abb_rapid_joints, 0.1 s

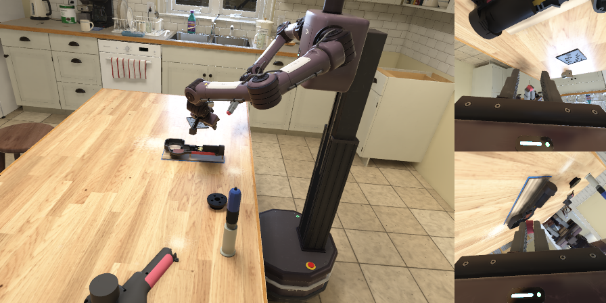R joints 41 79 -92 113 -2 17 83, 395 -171 142, 37 78 -51, -58 62 53, 11. L joints 62 32 -82 72 -61 25 6, 481 22 146, -23 -70 -68, 88 -44 15, 35. Torso joints 812. Base. Camera 431 1301 725, -2 -88 -48, -100 -2 9
T_ROB_R: MoveAbsJ [41.1,78.7,-91.9,112.5,-1.7,17.1,83.0], vmax, fine, tool0;
T_ROB_R: g_MoveTo 10.8;
T_ROB_L: MoveAbsJ [62.2,31.7,-81.8,72.1,-61.4,25.3,6.4], vmax, fine, tool0;
T_ROB_L: g_MoveTo 35.1;
Set_torso [811.9];
Set_base [0.0,0.0,0.0];

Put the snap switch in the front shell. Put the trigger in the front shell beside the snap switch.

T_ROB_R: MoveAbsJ [35.6,72.6,-91.5,108.8,11.1,28.5,88.9], vmax, fine, tool0;
T_ROB_R: g_MoveTo 7.0;
T_ROB_L: MoveAbsJ [58.5,34.5,-82.3,71.6,-56.0,40.9,-6.5], vmax, fine, tool0;
T_ROB_L: g_MoveTo 40.1;
Set_base [0.0,0.1,0.0];
